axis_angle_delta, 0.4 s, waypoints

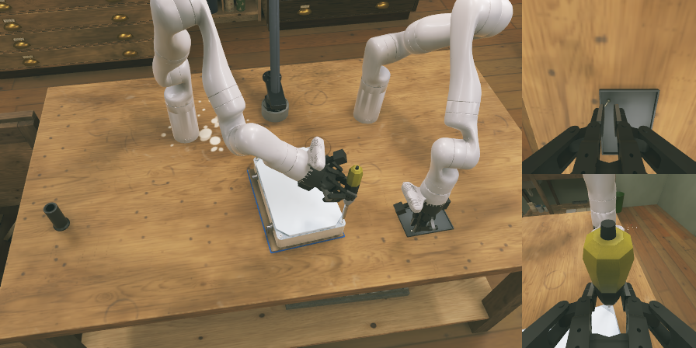R 533 94 234, 14 81 -57, 99 -17 -1, 32. L 559 328 48, 1 0 -100, -100 -4 -1, 14. Camera 1148 -214 1131, -61 8 -79, 14 99 0

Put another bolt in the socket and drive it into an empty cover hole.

right position: 0.0 0.0 -0.4; rotation: 0.95 -0.31 0.04 0.1; gripper: 0.0
left position: 0.1 -0.1 -0.7
